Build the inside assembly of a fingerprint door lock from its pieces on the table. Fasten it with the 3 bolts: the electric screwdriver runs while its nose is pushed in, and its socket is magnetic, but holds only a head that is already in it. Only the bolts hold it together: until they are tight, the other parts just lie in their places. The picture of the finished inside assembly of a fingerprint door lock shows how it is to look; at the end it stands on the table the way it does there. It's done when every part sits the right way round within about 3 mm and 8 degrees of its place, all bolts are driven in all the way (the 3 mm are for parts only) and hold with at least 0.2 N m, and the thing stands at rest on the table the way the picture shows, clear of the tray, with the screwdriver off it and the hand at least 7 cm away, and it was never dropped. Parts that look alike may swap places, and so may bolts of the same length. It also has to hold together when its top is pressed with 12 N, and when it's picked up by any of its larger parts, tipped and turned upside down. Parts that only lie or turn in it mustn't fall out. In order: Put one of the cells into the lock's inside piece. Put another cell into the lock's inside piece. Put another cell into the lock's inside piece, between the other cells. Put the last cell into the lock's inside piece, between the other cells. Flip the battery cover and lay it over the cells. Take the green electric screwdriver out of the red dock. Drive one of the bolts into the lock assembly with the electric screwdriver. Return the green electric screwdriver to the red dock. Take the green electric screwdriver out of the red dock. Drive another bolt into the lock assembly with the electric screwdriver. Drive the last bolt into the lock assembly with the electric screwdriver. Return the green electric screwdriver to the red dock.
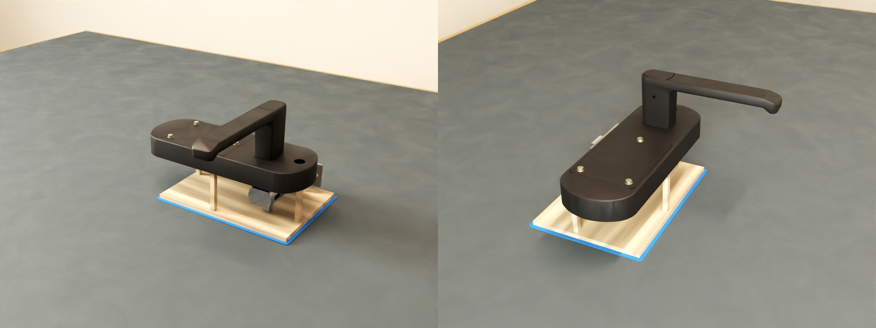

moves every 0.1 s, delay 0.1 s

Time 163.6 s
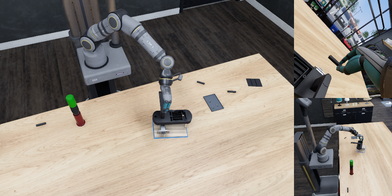C552 R524713402486595472506473404001t513530604i513550606m505537555e469649485

R527538506501497510500
R517536504500498507500
R510530502500498504500
R504521501500499502500
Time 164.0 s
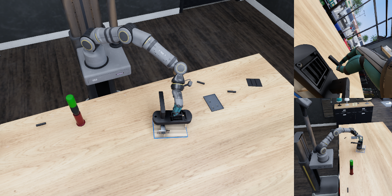C552 R535725404474592472513475404001t513530604i513549606m505537555e478665482

R501513500
R500507500t501506498
hold
hold
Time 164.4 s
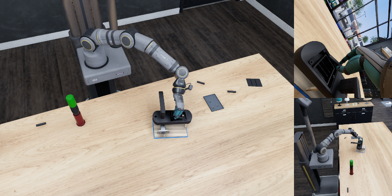C552 R536731405472592472514475404001t513530604i513549606m505537555e480670481

R499499499
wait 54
R499500500
R499502500
R498504500
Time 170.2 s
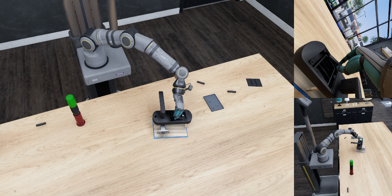C552 R536731405472592472514475404001t513530604i513549606m505537555e480670481

R498507500500500499500
R498509500
R499508500500500498500
R500507500
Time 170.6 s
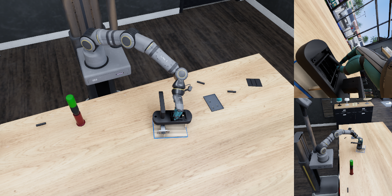C552 R536734405473592472514475404001t513530604i513549606m505537555e480670481

R501505500
R502503500
R502502500
R502503500
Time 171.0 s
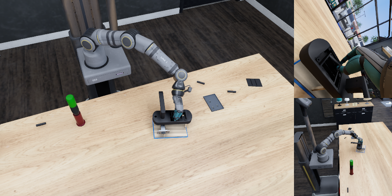C552 R536736405474592472513475404001t513530604i513550606m505537555e481671481

hold
hold
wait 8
Rt500504499i500497499
R501502499t500501500i500499500
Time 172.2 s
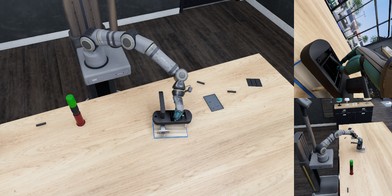C552 R536736405474592472513474404001t513530604i513550606m505537555e481672481

Rt500499500i500501500
Rt501498500i500501500
Rt501498500i500503500
Rt501498500i500504500
Rt500498500
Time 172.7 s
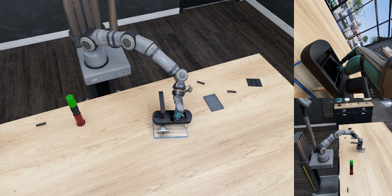C552 R537736405474592472513474404003t513527605i513550606m505537555e481673481

Rt500499500i499505501
Ri499505501
R499501499i499506501
hold
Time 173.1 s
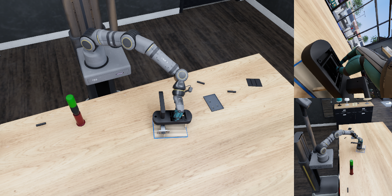C552 R537736405474592472513475404005t513527604i513551605m505537555e481673481

Ri499507501
Rt500499500
Ri499507501
Ri499508501
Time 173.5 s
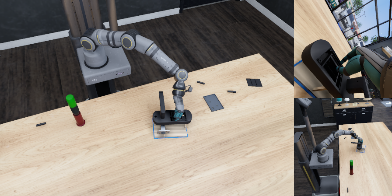C552 R537736405474592472514475404004t513527604i513552605m505537555e481672481

hold
Ri499508502
Rt500498500i499509502
hold
hold
Ri499510502
Rt500497501
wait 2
Ri498511501
hold
Ri498512501
Rt499496501
hold
Ri498512502
hold
Ri498513502
Rt500495501
R499501497
hold
Ri498514501
hold
Rt500494501
hold
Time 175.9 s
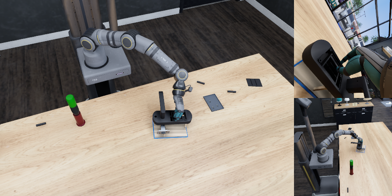C552 R537736405474592472514475404005t513527604i513553606m505537555e481672481

hold
Ri498515502
hold
hold
Ri498516501
hold
Rt501494501
hold
Rt501493501
Ri498516502
hold
hold
Ri498517501
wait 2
Ri498517501
hold
Ri498517502
Rt500498501i499504501m500500507
Rt501504499i501495499m500500505
Rt500507499i501493498m500500501
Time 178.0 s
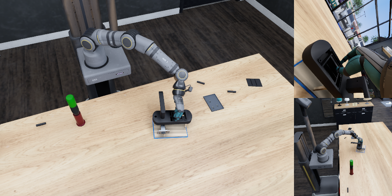C552 R537736405474592472514475404005t513526604i513553605m506536559e481672481

Rt500505499i501495499
Rt499496501i499503501m500500502
Ri499505501m500500502
Ri499506501
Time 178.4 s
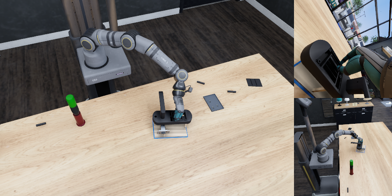C552 R537736405474592472514475404001t513529604i513550605m506536560e481673481

Rm500500502
Ri499505501
Ri499506501
hold
hold
Rt501498500i499507502
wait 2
Ri499507502
Rt501497501i499508502
Ri499508501
hold
Rt500497501i499509501
hold
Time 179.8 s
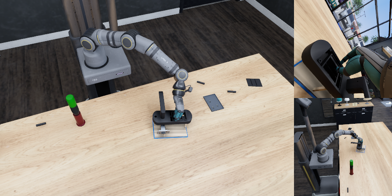C552 R537736405474592472514475404005t513526604i513552605m506537562e481672481

Rt500496501i499509501
hold
Ri498510502
hold
hold
Rt500495501
hold
Ri498511501
hold
hold
Rt500495501
hold
Rt500494501i498512501
hold
hold
hold
hold
hold
Rt500493501
Ri498512502
hold
hold
hold
hold
Rt500493501
hold
Ri498513502
Rt500492501
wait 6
Ri499514502
hold
hold
Ri498514502
hold
hold
hold
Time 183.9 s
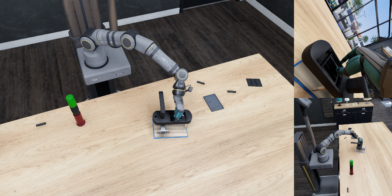C552 R537735405474592472514475404006t513526604i513552606m506537562e481672481

Rt501492502
Ri498515501
hold
hold
hold
Rt501491501
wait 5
Ri498515501
hold
hold
Ri498515502
R499502500i501493500
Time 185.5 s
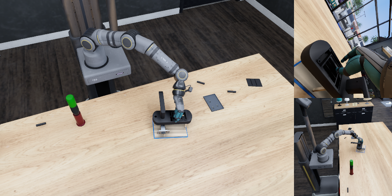C552 R537735405474592472514475404013t513524605i511564606m506537562e481672481

Ri502487499
Rt500494501
Ri501494499
Rt500495500
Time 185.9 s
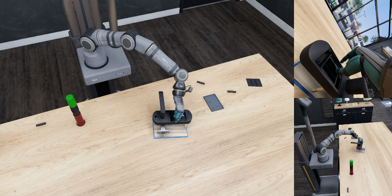C552 R537735405474592472513475404010t513524605i513556606m506537562e481673481

hold
Ri500499500
R500497501t501496501
Ri500498499
hold
R498504500t500498501
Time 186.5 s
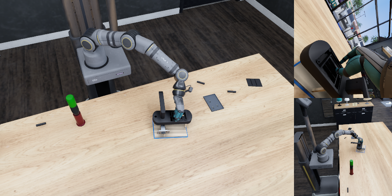C552 R537735405474592472514475404010t513523605i513553606m506537562e481672481

R498504500t500499501
Ri500501501
Rt500498501
Rt500498500
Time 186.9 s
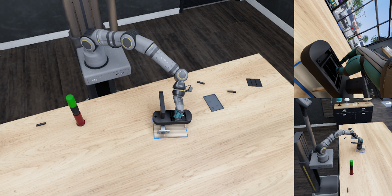C552 R537735405474592472514475404007t513525605i513553605m506537562e481672481

hold
hold
Ri499501500
hold
hold
hold
hold
hold
Rt500499500
hold
hold
hold
Ri500501500
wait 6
Rt501500500
hold
hold
hold
hold
Rt500500501
hold
R499499499
R499496500
R498490503
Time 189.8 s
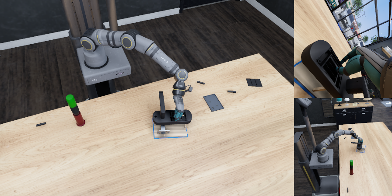C552 R537735405474592472514475404006t513526605i513553605m506537562e481672481

R497484509501501499500t500497499i500502500
R496482520501503498500t500496499i500504500
R495482530502505497500i500503500
R495486542503506495500
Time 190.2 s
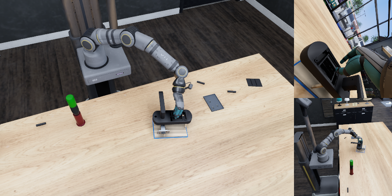C552 R536731408475593473512475404009t513524605i513555605m506537562e480668483

R494491549504508494500
R493497554505509493500
R493502556506511493500
R492507556506512492500
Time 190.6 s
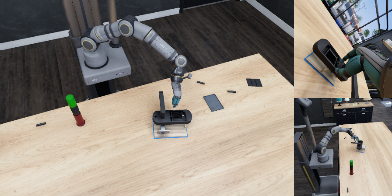C552 R535728424479595478503478402012t513522604i513557605m506537562e478658492

R492511556506513492500
R491515556507513492500
R491517554507513492500
R491517549506513492500
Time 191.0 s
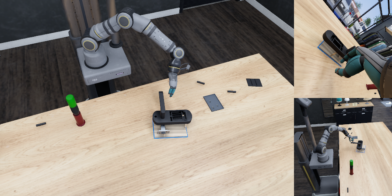C552 R533731444487598488486486402012t513522604i513557605m506537562e475652499

R492516541505511493500
R494513531504509495500
R496509521503506497500
R497505510
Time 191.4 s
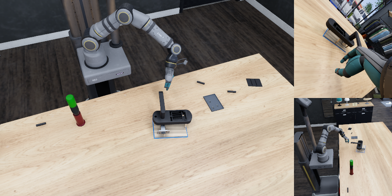C552 R530737460494600495472494404012t513522604i513557605m506537562e474650504

R499502504
hold
hold
hold
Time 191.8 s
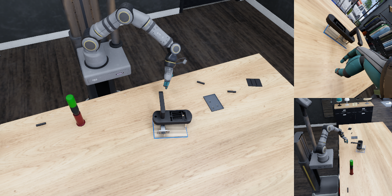C552 R530739463495600497469495405012t513522604i513557605m506537562e474650505

hold
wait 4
B500502500
B500511500
B500525500
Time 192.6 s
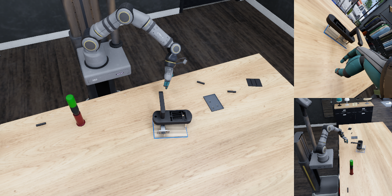C552 R530739463495600497470495405012t513522604i513557605m506537562e475650505

B500540500
B500551500
B500559500
B500562501
